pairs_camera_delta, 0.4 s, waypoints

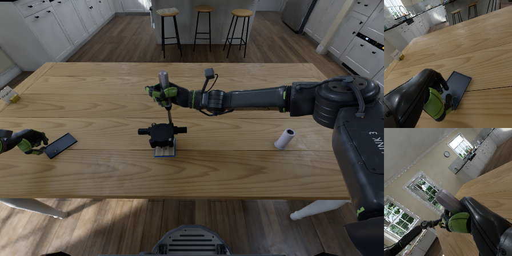R -142 -91 480, -87 39 -31, -50 -70 51, 0, tips 35 65 101, 21 40 66, 5 39 66, -9 34 62, -22 33 59. L -590 79 630, 29 54 79, 31 73 -61, 2, tips 18 -35 107, 18 -60 108, 7 -43 75, -10 -41 66, -21 -39 60. Base. Head 0 50. Camera 578, 0 -64 -77

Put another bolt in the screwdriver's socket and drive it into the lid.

R: position x=+0 y=+3 z=+4 rotation rx=+0.0 ry=-0.1 rz=+0.0 thumb thumb_x=+0 thumb_y=+2 thumb_z=-2 index index_x=+1 index_y=+5 index_z=-9 middle middle_x=+0 middle_y=+5 middle_z=-11 ring ring_x=-1 ring_y=+10 ring_z=-8 little little_x=+0 little_y=+8 little_z=-8 | L: position x=+0 y=+0 z=+0 grip=-1 thumb thumb_x=+0 thumb_y=+0 thumb_z=+0 index index_x=+0 index_y=+0 index_z=+0 middle middle_x=+0 middle_y=+0 middle_z=+0 ring ring_x=+0 ring_y=+0 ring_z=+0 little little_x=+0 little_y=+0 little_z=+0 | base forward=+0 left=+0 turn_left=+0.0
